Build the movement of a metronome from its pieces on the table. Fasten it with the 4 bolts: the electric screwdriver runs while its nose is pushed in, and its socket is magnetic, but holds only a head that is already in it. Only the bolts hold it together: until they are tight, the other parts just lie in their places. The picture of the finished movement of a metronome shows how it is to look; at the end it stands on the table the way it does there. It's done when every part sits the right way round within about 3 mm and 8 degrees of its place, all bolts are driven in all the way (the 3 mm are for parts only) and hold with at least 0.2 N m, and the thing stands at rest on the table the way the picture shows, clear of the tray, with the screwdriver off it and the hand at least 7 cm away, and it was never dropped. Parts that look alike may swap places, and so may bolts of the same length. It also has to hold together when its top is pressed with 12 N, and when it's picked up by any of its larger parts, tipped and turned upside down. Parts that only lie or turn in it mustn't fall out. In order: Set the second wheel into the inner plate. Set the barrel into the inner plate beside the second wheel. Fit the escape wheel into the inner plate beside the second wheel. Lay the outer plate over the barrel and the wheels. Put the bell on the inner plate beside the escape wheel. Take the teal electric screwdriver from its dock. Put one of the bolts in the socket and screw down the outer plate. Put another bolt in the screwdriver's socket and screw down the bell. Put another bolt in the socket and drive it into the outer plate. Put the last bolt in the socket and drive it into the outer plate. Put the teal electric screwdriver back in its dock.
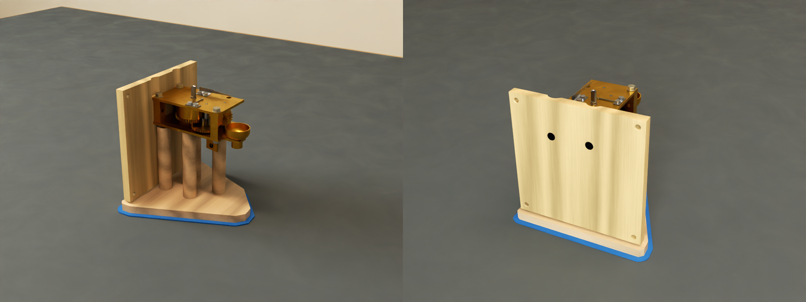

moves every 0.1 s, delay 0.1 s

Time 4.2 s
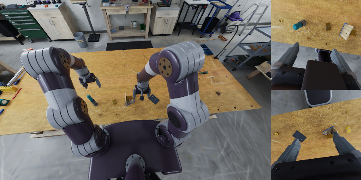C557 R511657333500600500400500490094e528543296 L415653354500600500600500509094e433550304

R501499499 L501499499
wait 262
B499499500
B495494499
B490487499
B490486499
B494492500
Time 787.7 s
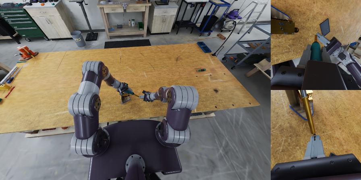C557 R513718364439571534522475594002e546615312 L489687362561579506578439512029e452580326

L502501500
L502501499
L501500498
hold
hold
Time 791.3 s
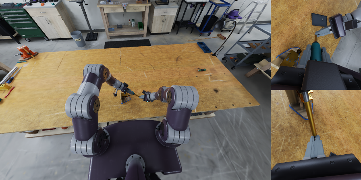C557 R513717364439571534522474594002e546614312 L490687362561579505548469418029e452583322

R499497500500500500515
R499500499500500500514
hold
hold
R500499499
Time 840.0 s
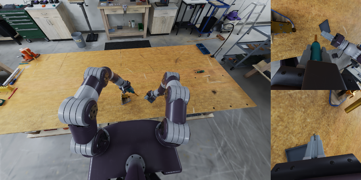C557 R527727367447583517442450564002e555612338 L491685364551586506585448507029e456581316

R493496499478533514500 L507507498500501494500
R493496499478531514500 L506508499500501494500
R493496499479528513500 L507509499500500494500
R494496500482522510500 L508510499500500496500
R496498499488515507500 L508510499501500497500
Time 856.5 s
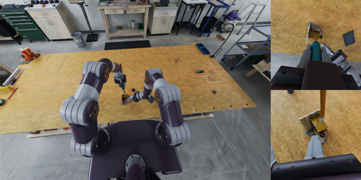C557 R483711359434571526530493595000e526602336 L469676371504600501599496514029e459573317

R455483490498506507500 L490509500499494503500
R463490491498504506500 L495509498
R471495495499503505500 L498502500
R481505498500502504500
R489510500500501502500
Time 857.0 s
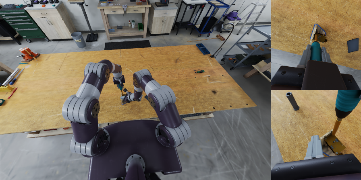C557 R463705356430565530539500592000e510599330 L465679372500600500598500522029e458577319

R495508500
R498505499 L500499499
R500501499
hold
hold
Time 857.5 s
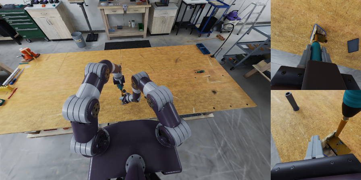C557 R461709356430564530540500592000e507603329 L465680372500600500598500522029e458577319

L501498499
hold
hold
hold
hold
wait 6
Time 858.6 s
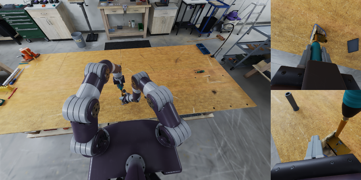C557 R461709356430564530540500592000e507603329 L465680372500600500598500522029e458577319

hold
hold
hold
hold
hold
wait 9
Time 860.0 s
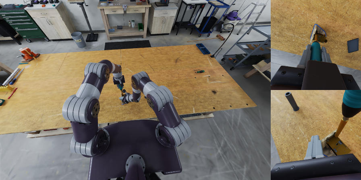C557 R461709356430564530540500592000e507603329 L465680372500600500598500522029e458577319

hold
hold
hold
hold
hold
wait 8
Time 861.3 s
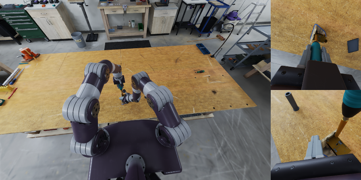C557 R461709356430564530540500592000e507603329 L465680372500600500598500522029e458577319

L500499499
L498499499
L497500499
L498500499
L499500499
L499500499
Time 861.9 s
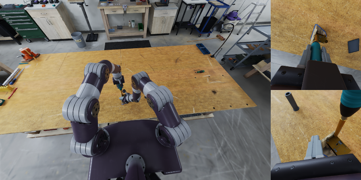C557 R461709356430564530540500592000e507603329 L464680372500600500598500522029e457577319

L500500499
L500501499
hold
L500501500
hold
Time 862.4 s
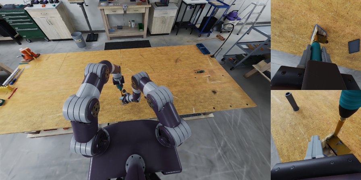C557 R461709356430564530540500592000e507603329 L464681372500600500598500522029e457578319

L500500499
L500500499
L500500499
L500498499
hold
hold
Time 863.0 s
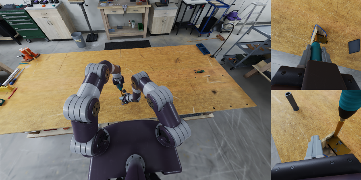C557 R461709356430564530540500592000e507603329 L464682372500600499598500522029e457579320

hold
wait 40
L500499499501500501500
R500501499 L500502499
R500504499 L500504500
R500505499 L500505500
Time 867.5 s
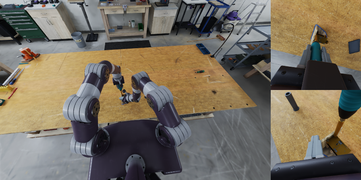C557 R461709356430564530540500592000e507603329 L464682372500600500598500522029e457579320

R500504500 L500504500
R501505500
L499504500
hold
L499504500
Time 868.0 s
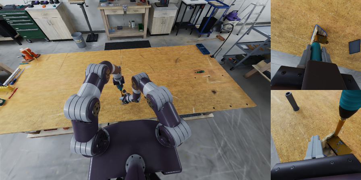C557 R461710357429563531539500592000e507605331 L464683373500600500598500522029e457580322

R501504499 L500504500
hold
L500504500
hold
L499504500
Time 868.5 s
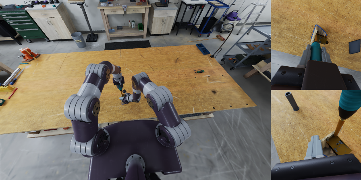C557 R461710357429563531539500592000e507605330 L464683373500600500598500522029e457580321

hold
L499504500
R500504500 L500504500
L500505500
hold
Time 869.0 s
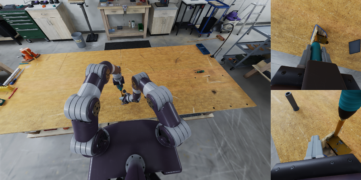C557 R461710357429563531539500592000e507605331 L464683373500600500598500522029e457580322

hold
hold
hold
hold
L499504500
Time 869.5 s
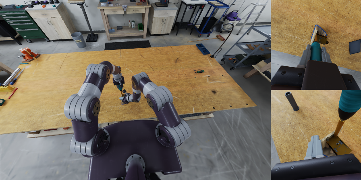C557 R461710357429564530539500592000e507605331 L464683373500600500598500522029e457580322

R501505498 L499505500
hold
R501504498
L500504500
hold
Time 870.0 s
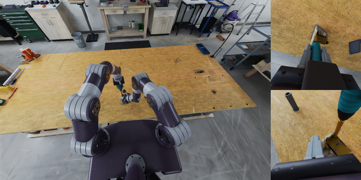C557 R461710357429563531540500592000e507605331 L464684373500600500598500522029e457580322

R500505498
hold
L499505499
hold
hold
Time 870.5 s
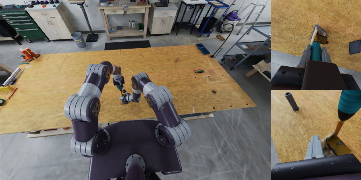C557 R461710357429563531540500592000e507605330 L464684373500600500597500522030e457580322

hold
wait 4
Re507505486 Le501497507
hold
hold
L500502500
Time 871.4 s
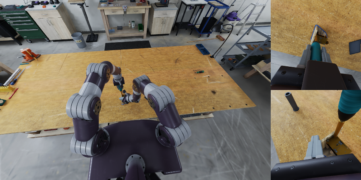C557 R460711357429563531540500592000e509607327 L464685373500600500598500522030e457580323

R501505499 L500499500
L500496500
L500493499
L500488499
R501504498 L501482499
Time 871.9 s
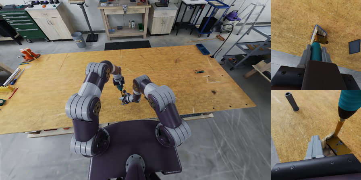C557 R461711357429563531539500592000e509607327 L464683372500600500598500522030e457579322

R501502498 L503480498
R501498498 L504480499
R503492497 L504483499
R504485497 L503488499
R504487497 L502492499
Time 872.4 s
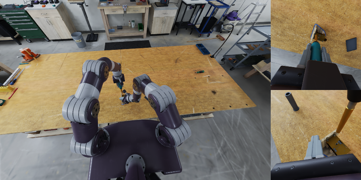C557 R462709355430564530540500592000e510605325 L465675372500600500598500522030e458573318

R503493497
hold
L500499500
hold
hold
